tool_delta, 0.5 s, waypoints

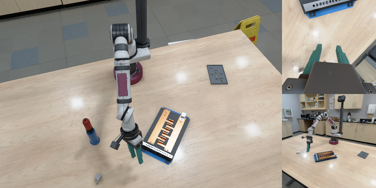R -35 886 310, 14 93 -33, 68 -34 -65, 36. Camera 972, -2 81 59, 100 2 0

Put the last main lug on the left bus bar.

R356403529530477463500
